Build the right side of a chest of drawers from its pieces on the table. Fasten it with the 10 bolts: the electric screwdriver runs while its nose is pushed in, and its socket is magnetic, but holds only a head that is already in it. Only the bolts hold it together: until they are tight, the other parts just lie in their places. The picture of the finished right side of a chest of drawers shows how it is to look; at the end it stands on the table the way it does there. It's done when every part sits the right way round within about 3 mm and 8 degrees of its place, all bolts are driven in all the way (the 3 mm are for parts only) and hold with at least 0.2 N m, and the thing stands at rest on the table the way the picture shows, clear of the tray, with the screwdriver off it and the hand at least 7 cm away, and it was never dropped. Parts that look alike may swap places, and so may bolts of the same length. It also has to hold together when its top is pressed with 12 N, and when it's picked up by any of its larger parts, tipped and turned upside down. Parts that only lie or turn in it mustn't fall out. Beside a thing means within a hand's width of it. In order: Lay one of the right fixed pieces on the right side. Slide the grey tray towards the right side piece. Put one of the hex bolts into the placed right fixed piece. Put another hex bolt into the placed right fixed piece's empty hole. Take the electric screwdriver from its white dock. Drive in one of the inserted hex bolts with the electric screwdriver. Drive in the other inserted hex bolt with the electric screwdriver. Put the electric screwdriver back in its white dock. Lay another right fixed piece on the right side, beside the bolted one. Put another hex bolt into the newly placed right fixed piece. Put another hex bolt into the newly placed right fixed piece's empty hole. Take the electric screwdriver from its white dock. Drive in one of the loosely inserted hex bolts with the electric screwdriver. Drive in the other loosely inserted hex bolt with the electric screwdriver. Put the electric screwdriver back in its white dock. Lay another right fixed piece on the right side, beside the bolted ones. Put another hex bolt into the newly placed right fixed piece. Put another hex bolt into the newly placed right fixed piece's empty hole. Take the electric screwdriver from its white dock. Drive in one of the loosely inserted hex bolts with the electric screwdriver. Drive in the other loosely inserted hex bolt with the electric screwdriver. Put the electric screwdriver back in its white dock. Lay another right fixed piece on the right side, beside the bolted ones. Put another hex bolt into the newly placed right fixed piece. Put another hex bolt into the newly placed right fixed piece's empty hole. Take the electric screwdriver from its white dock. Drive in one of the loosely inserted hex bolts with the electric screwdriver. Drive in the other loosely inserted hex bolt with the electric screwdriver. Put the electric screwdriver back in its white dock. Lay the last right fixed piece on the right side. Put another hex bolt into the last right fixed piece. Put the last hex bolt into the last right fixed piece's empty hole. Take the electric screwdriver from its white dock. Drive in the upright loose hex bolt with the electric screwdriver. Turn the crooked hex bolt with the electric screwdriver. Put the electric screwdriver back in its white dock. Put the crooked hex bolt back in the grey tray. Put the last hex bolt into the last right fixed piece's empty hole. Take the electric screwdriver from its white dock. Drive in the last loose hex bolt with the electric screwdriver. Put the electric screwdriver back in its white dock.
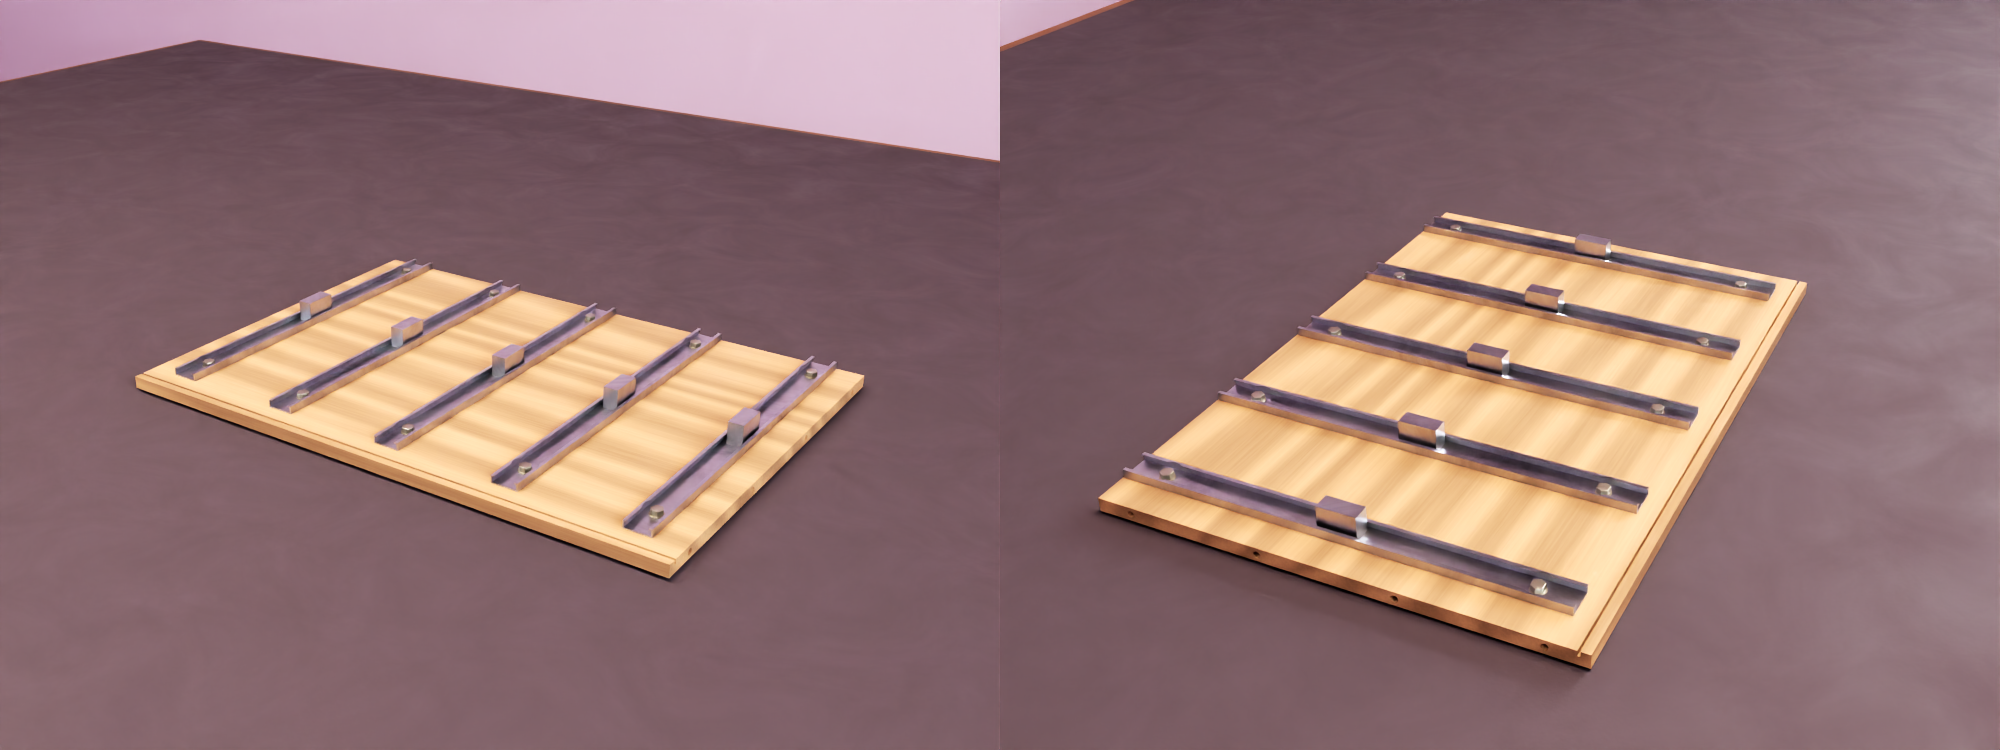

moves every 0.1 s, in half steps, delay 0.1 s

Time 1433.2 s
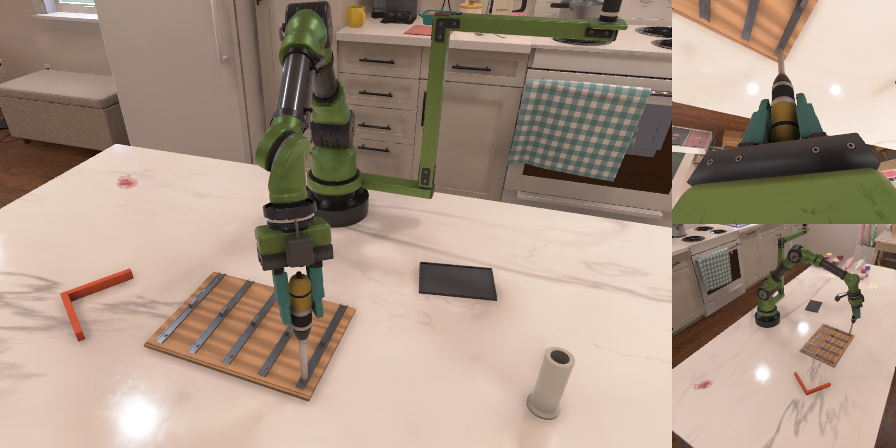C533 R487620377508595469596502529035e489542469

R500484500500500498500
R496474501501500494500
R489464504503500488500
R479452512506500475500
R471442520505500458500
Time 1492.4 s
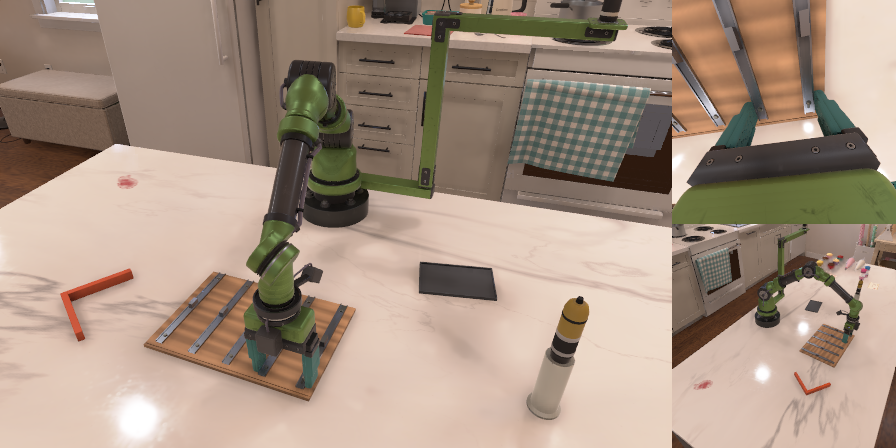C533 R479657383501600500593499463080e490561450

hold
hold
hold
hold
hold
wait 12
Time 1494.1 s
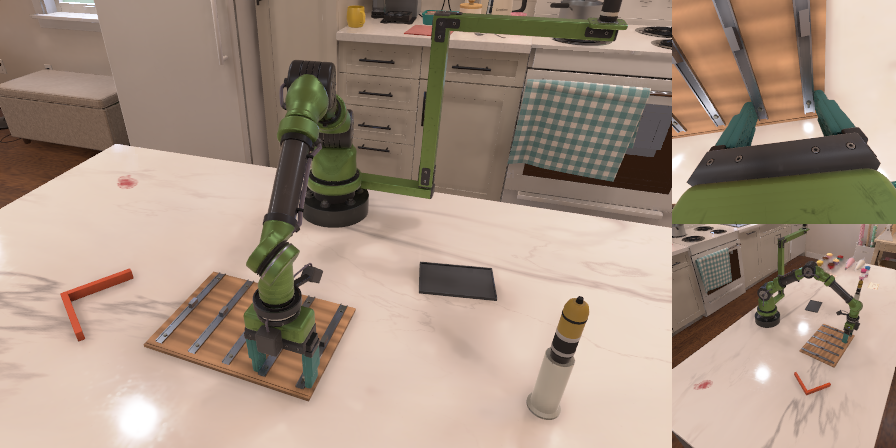C533 R479657383501600500593499463080e490561450

hold
hold
hold
hold
hold
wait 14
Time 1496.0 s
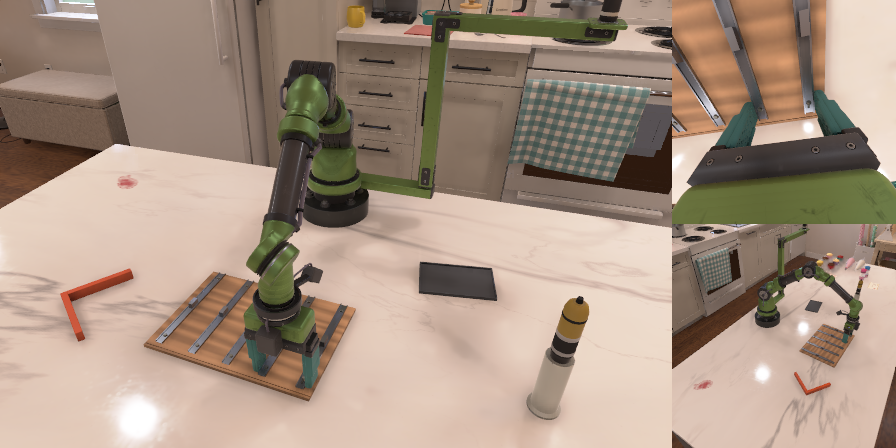C533 R479657383501600500593499463080e490561450

hold
hold
hold
hold
hold
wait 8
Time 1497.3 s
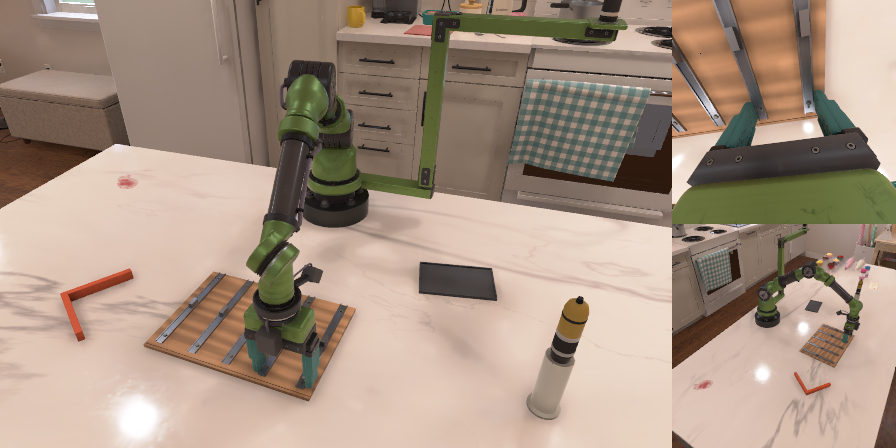C533 R479657383501600500593499463080e490561450

hold
hold
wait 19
R500500500500500500504
hold
hold
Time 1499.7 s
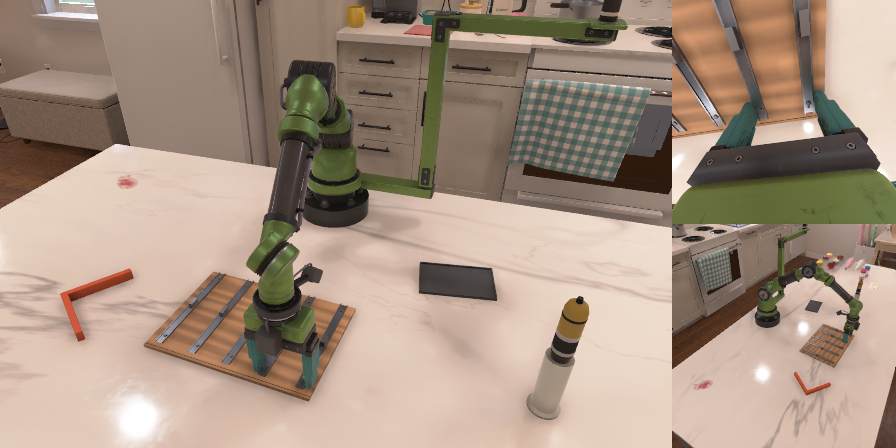C533 R479657383501600500593499463080e490561450

hold
R500500500500500500494
hold
hold
R502500500500500500504
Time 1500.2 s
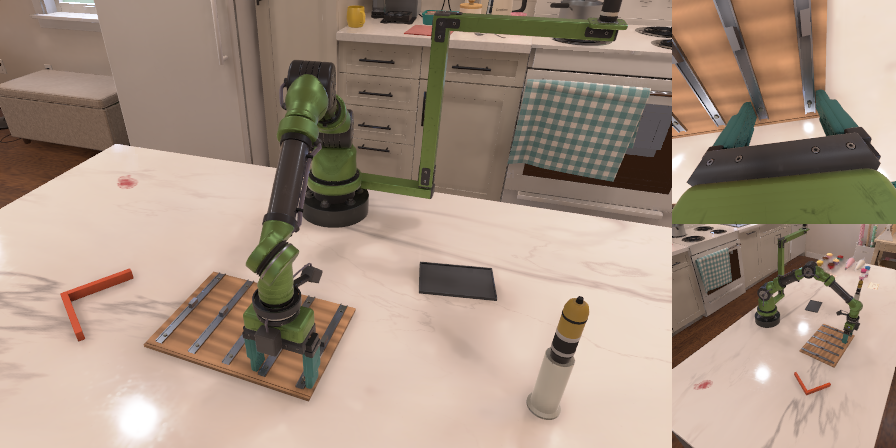C533 R478657383501600500593500463084e490561450

hold
hold
hold
hold
hold
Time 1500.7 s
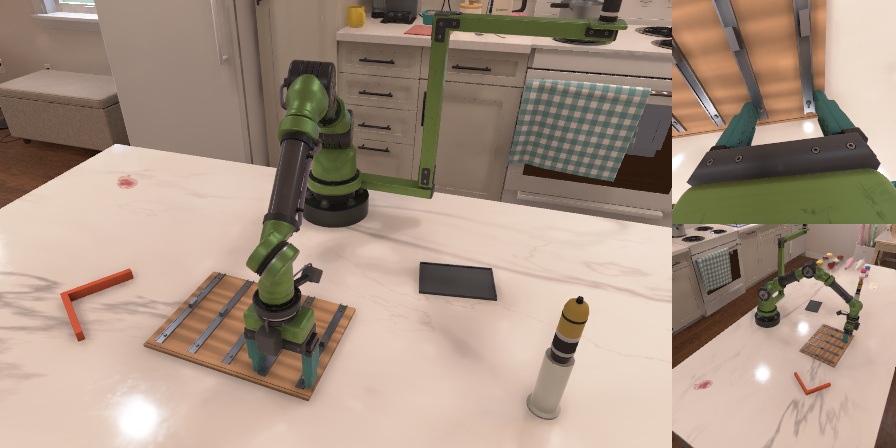C533 R478657383501600500593500463080e490561450

hold
hold
hold
hold
hold
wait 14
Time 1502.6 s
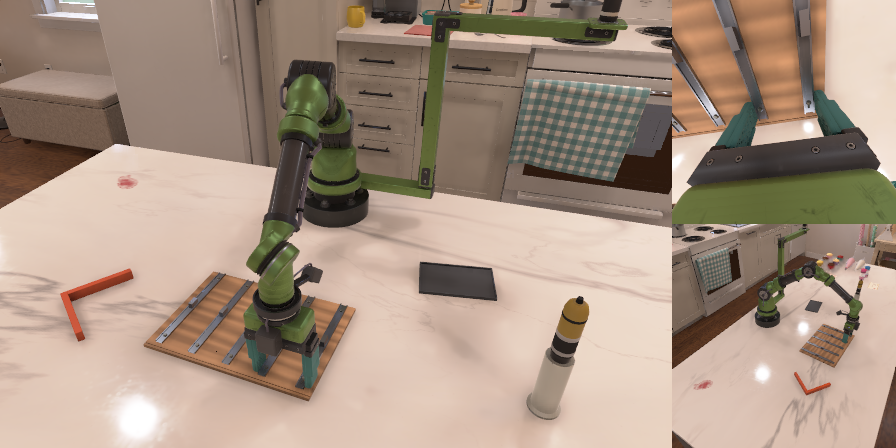C533 R478657383501600500593500463080e490561450

hold
hold
hold
hold
hold
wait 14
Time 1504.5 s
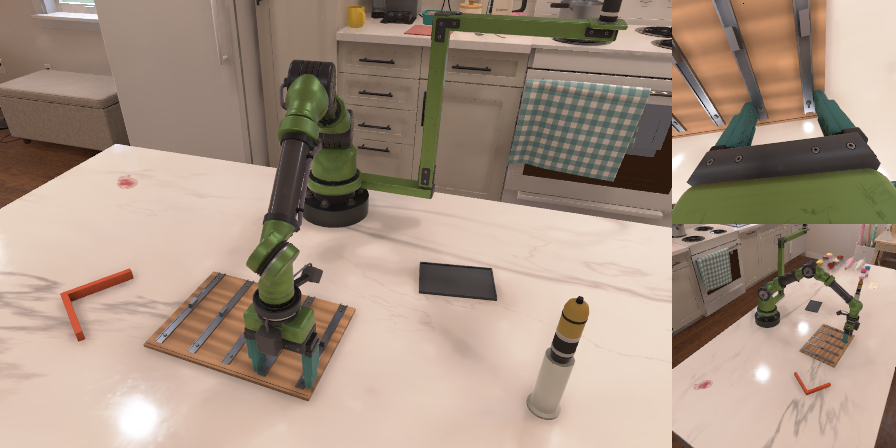C533 R478657383501600500593500463080e490561450

hold
hold
hold
hold
hold
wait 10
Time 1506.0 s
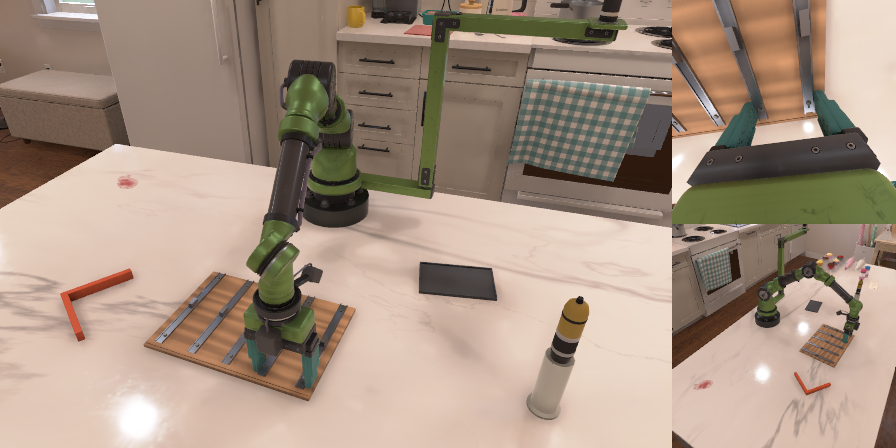C533 R478657383501600500593500463080e490561450

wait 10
R500500500502500500514
R500500500502500500504
hold
hold
hold
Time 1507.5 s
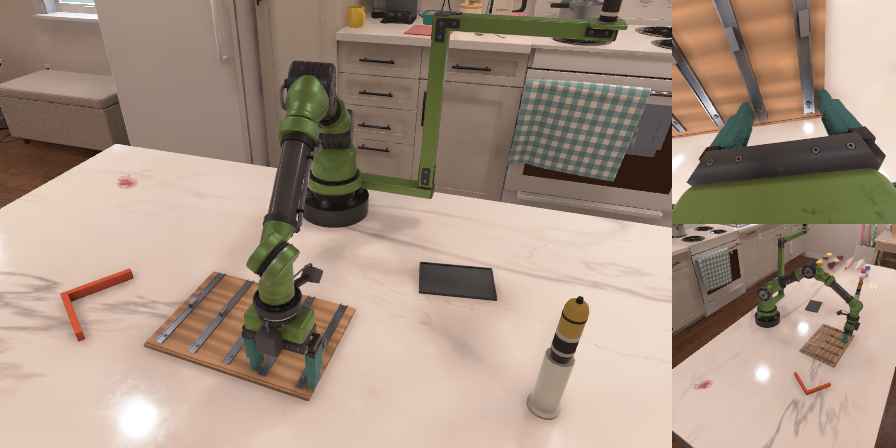C533 R479657383501600501593500463084e490561450

hold
R500500500500500500493
hold
R500500500
hold
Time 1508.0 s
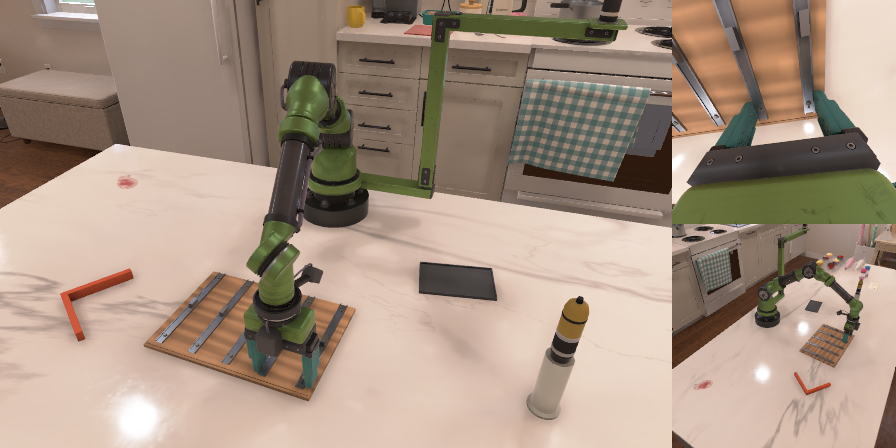C533 R478657383500600501593500463080e490561450

hold
hold
hold
hold
hold
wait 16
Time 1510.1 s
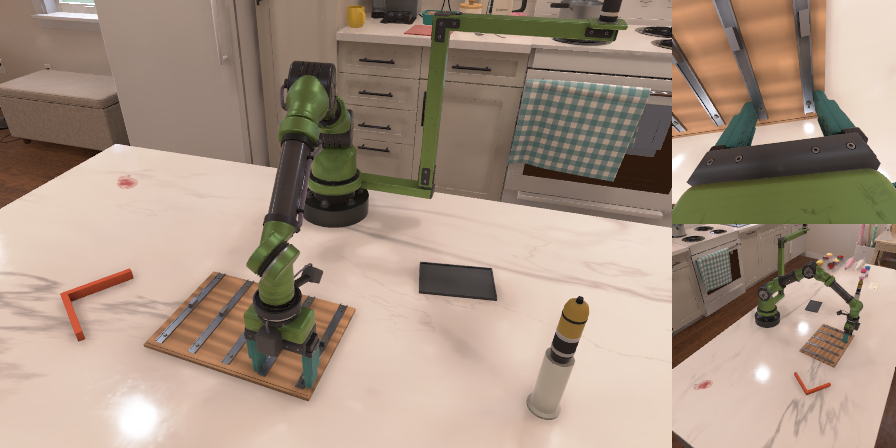C533 R478657383500600501593500463080e490561450

hold
hold
hold
hold
hold
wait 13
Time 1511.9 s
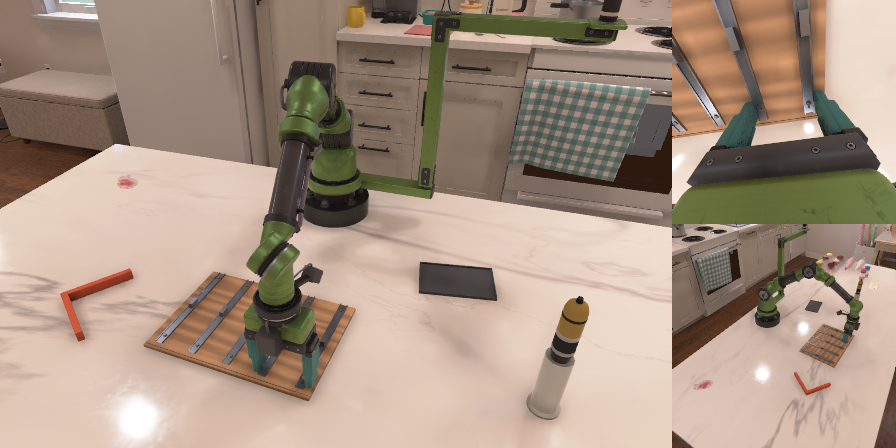C533 R478657383500600501593500463080e490561450

hold
hold
hold
hold
hold
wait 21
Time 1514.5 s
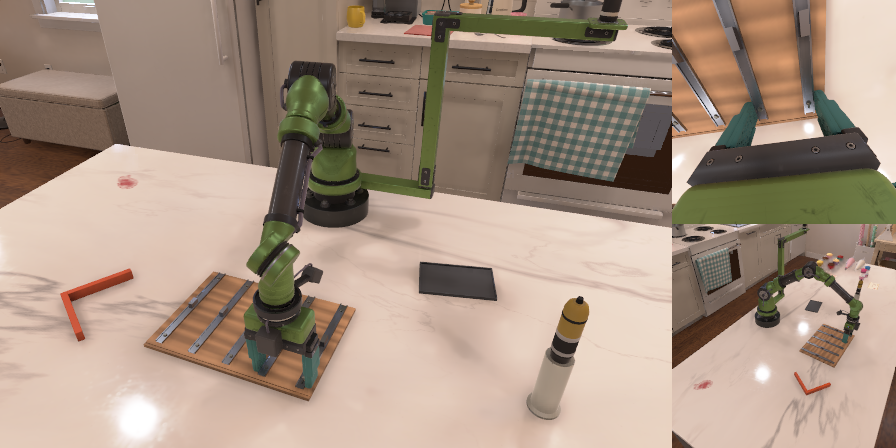C533 R478657383500600501593500463080e490561450

hold
hold
R500500500500500500504
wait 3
R500500500500500500491
hold
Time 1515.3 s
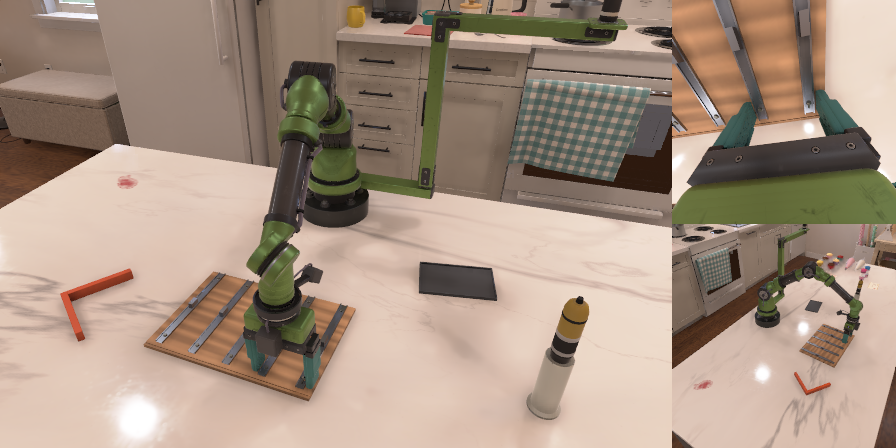C533 R478657383500600501593500463084e490561450

hold
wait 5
R500500500500500500506
hold
hold
hold
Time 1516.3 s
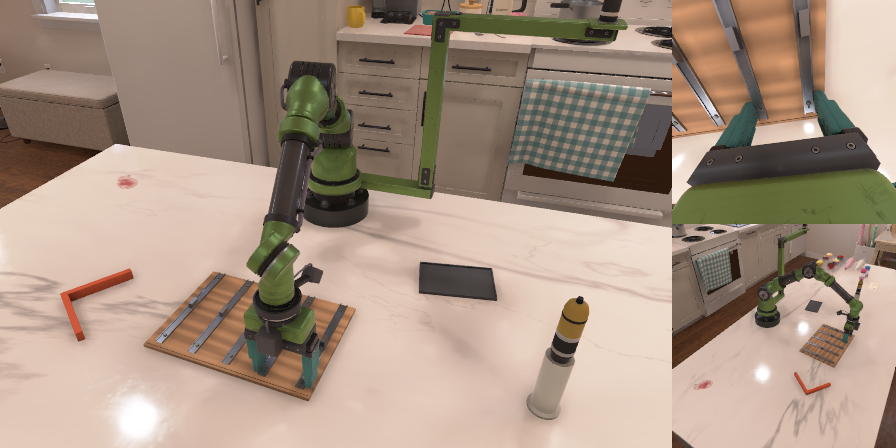C533 R478657383500600501593500463080e490561450

hold
hold
hold
hold
hold
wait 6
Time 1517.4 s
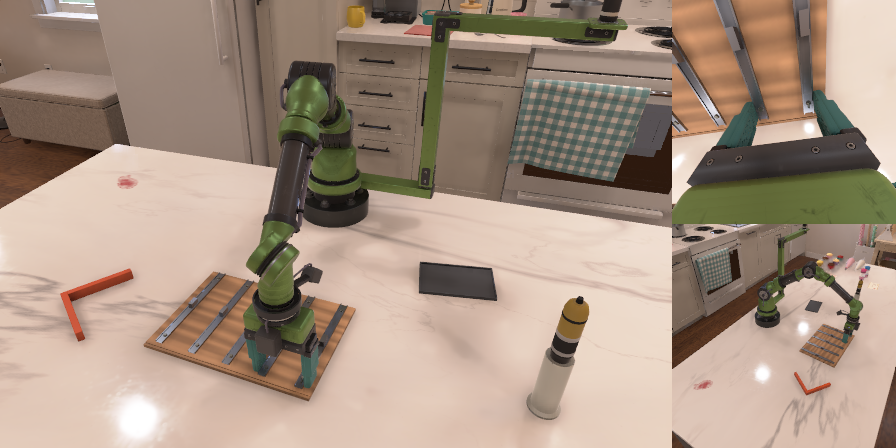C533 R478657383500600501593500463079e490561450

hold
hold
hold
hold
hold
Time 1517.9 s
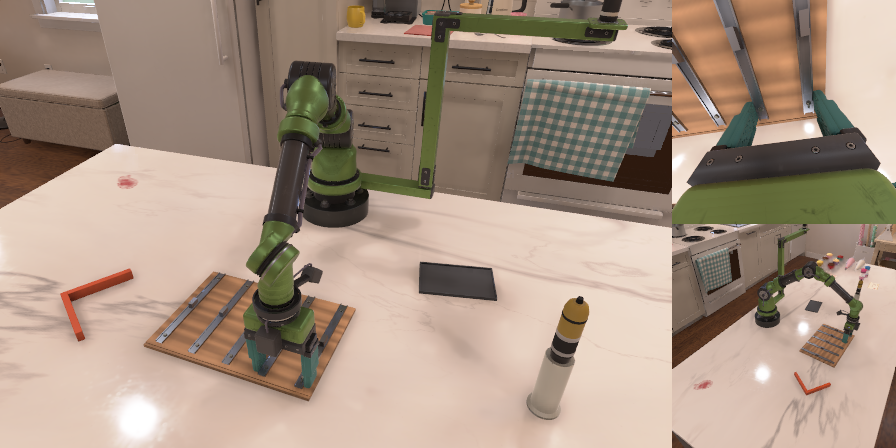C533 R478657383500600501593500463079e490561450

hold
hold
hold
hold
hold
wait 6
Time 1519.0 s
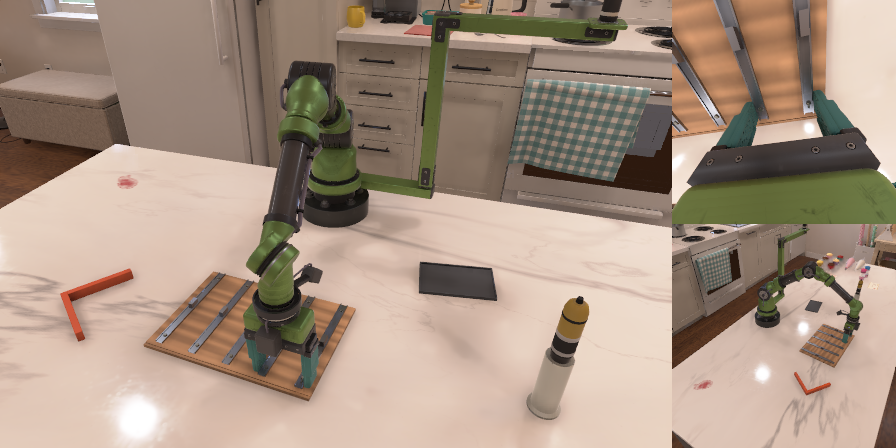C533 R478657383500600501593500463079e490561450

hold
hold
hold
hold
hold
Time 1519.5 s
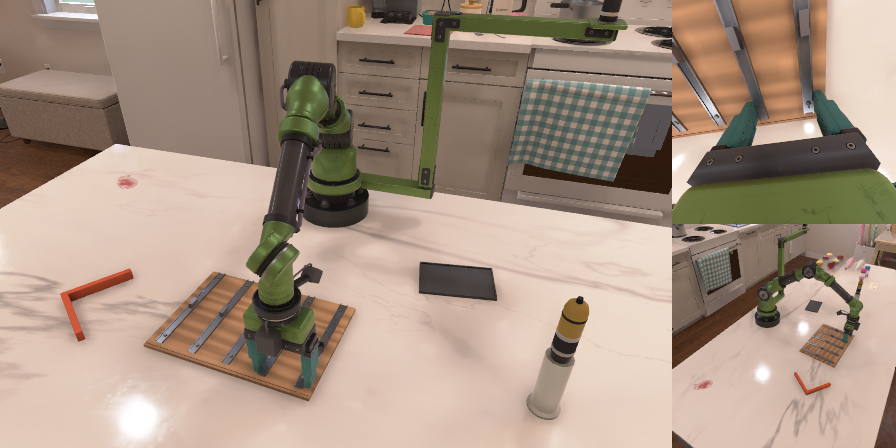C533 R478657383500600501593500463079e490561450

hold
hold
hold
hold
hold
hold
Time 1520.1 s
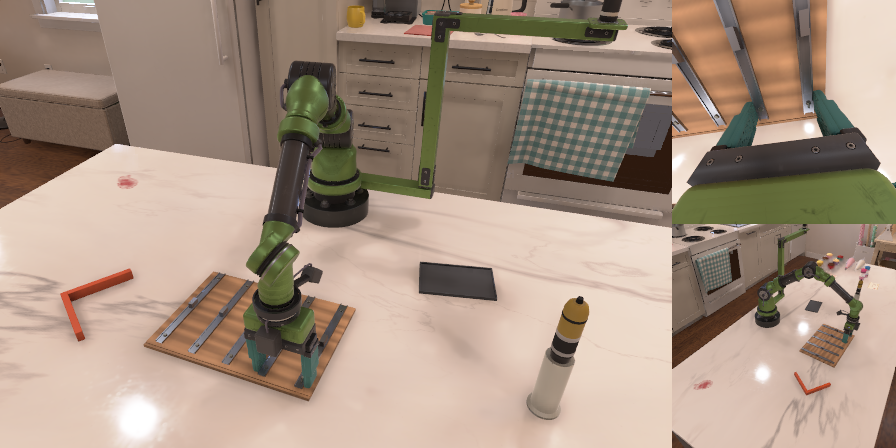C533 R478657383500600501593500463079e490561450

hold
hold
hold
hold
hold
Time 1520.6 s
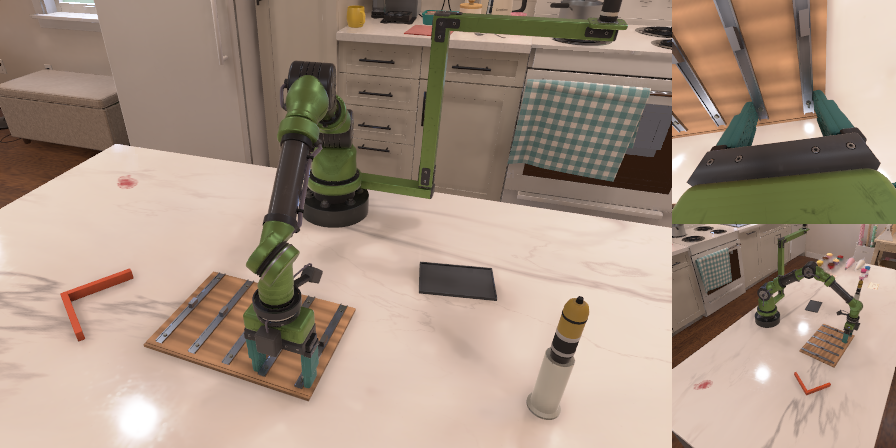C533 R478657383500600501593500463079e490561450

hold
hold
R502500500498500500514
R502500500498500500506
R502500500500500500500
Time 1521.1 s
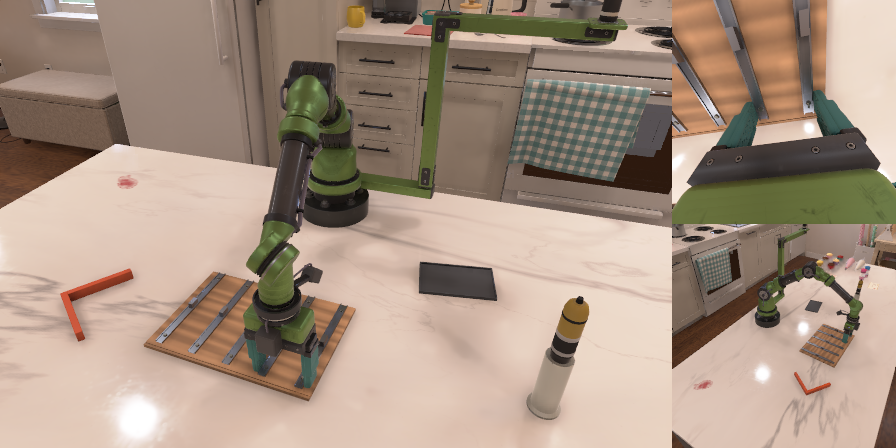C533 R478657383500600501593500463079e490561450

hold
hold
R498500500
hold
hold
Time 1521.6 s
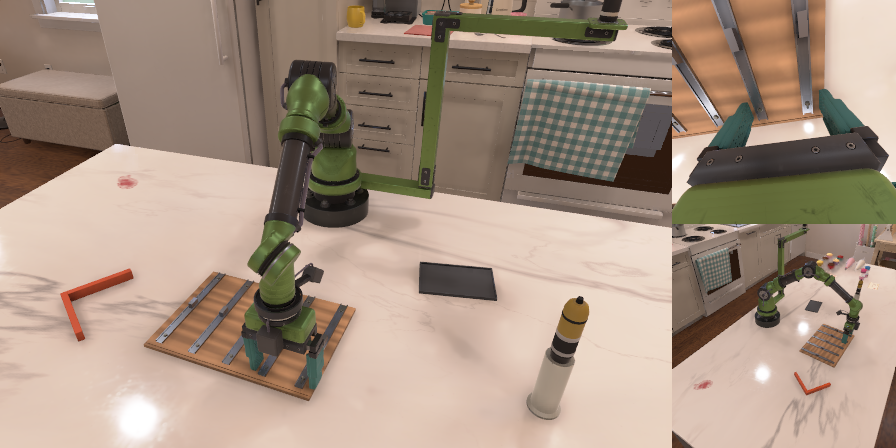C533 R479657383500600501593500463089e490561450

R498500500500500500490
R500500500
hold
hold
hold
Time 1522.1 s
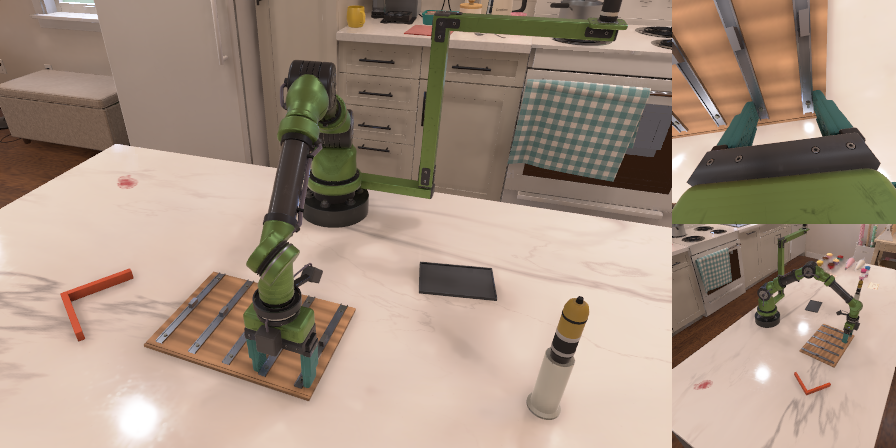C533 R478657383500600501593500463077e490561450

hold
hold
hold
hold
hold
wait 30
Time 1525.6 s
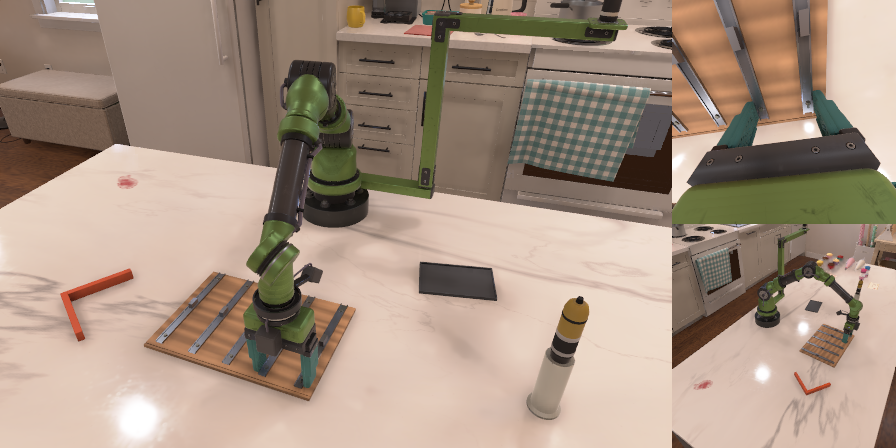C533 R478657383500600501593500463077e490561450

hold
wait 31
R502500498500500500509
hold
hold
hold
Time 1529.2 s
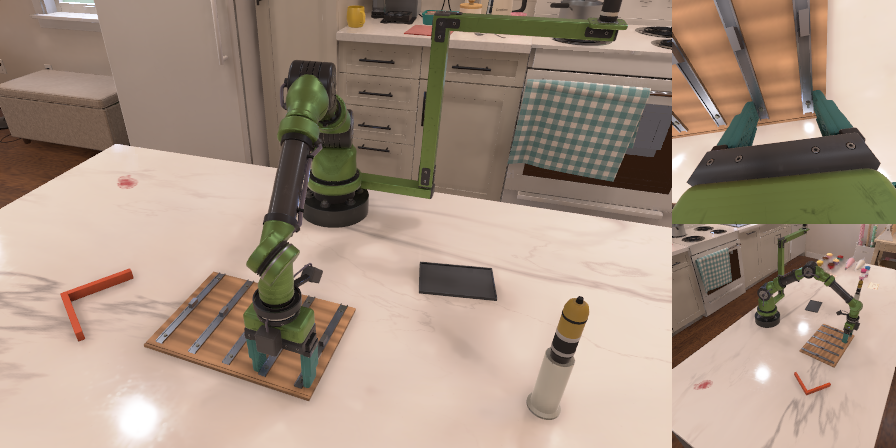C533 R478657383500600501593500463077e490561450

hold
hold
R498498502
R498494500
R505488497500500500460
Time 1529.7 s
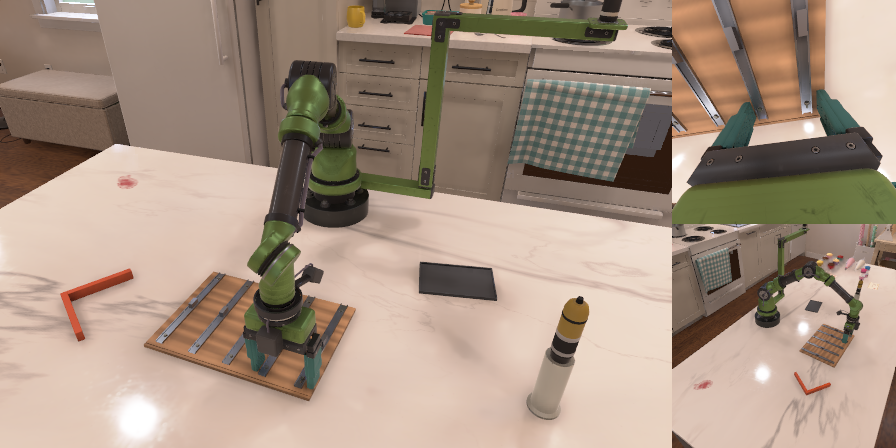C533 R479657383500600501593500463086e490561450

R518486494500500500460
R527488490502500502460
R534494487502500509500
R534500487505500513465
R527504490507500516500
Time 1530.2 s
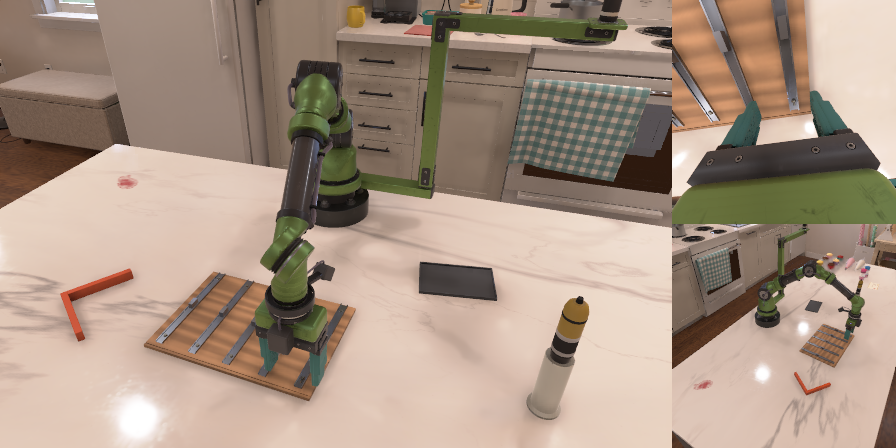C533 R484654381497600501593503463062e494561449

R516510493506500511500
R507514495
R502514498500500502500
R502510500
hold
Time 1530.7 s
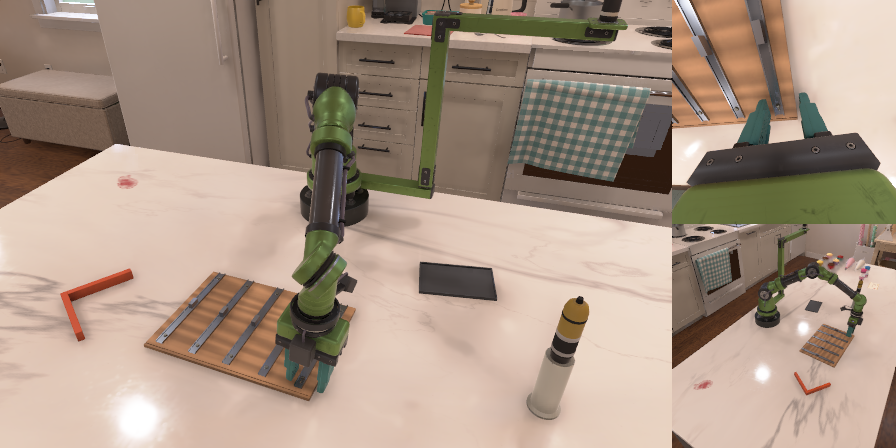C533 R488656379489599505592512464042e500565446

R500502500
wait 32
R500500500500500500489
hold
hold
hold
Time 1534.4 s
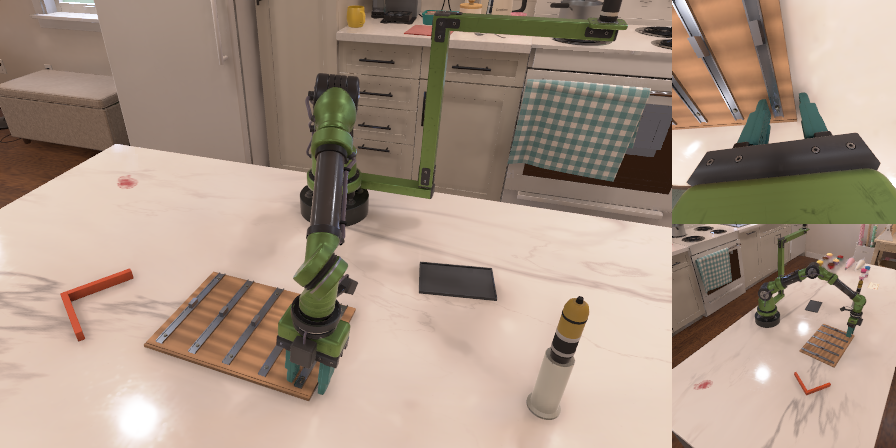C533 R488657379489599505592512464035e500565446

hold
hold
hold
hold
hold
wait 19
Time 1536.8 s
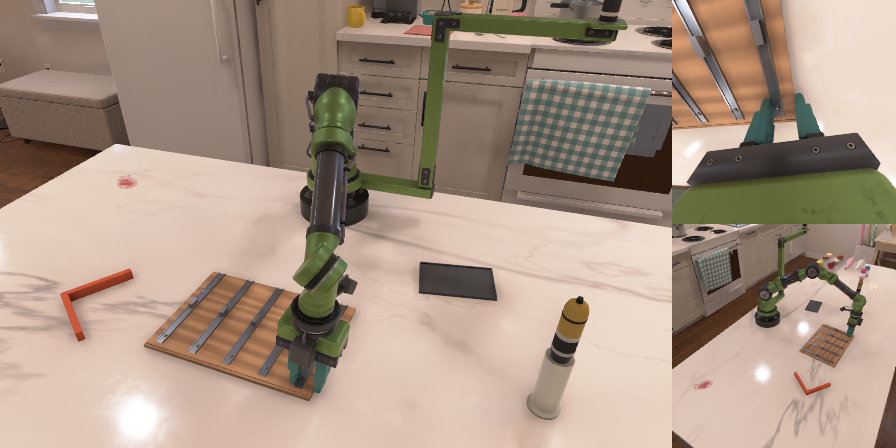C533 R488657380489599505592512464031e500565446

hold
hold
hold
hold
hold
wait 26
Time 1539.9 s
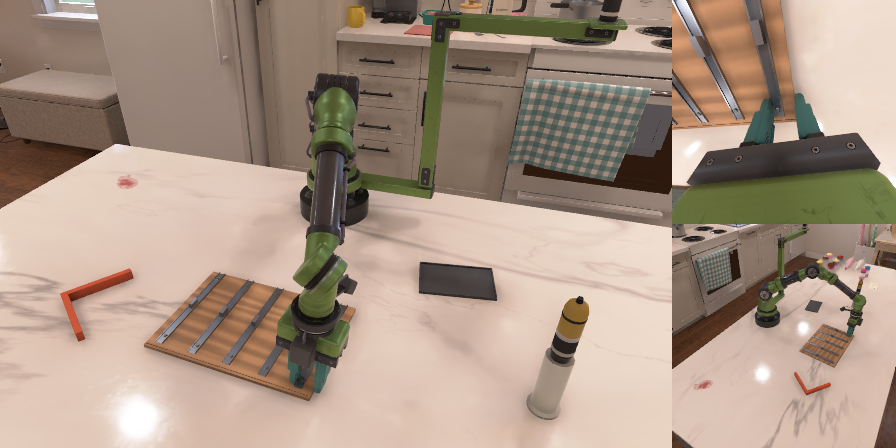C533 R488657380489599505592512463031e500565446

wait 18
R502500500500500500496
hold
hold
R502500498500498500505
hold
R500500500500500500500
hold
hold
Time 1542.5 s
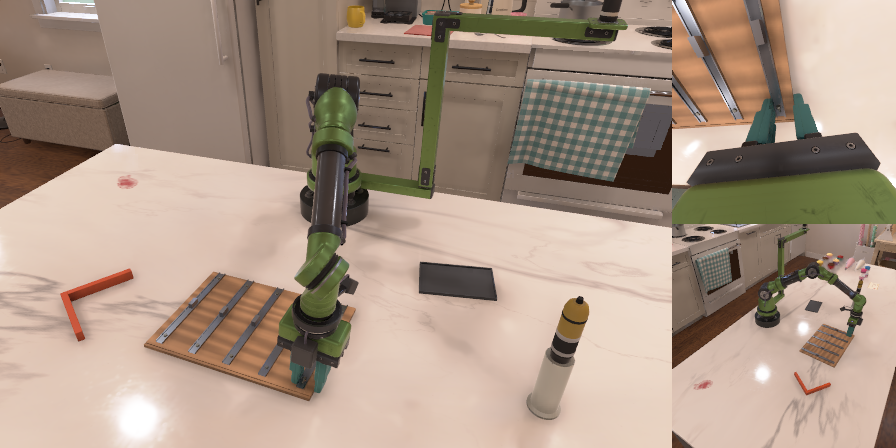C533 R488657379489599505593512464028e500565446

hold
hold
hold
hold
hold
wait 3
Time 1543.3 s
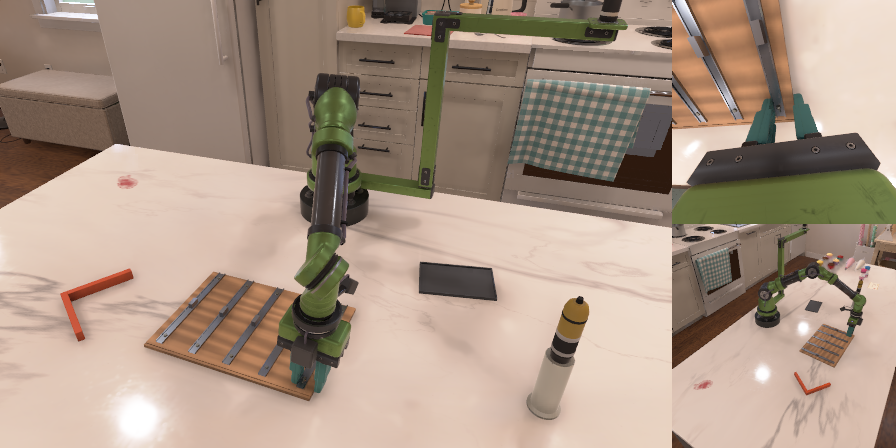C533 R488657379489599505592512464028e500565446

hold
hold
hold
hold
hold
hold
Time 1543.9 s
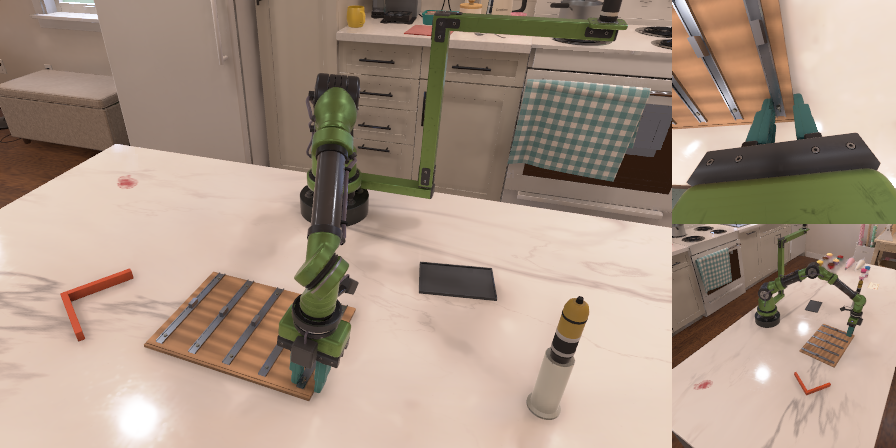C533 R488657379489599505592512464028e500565446

hold
hold
hold
hold
hold
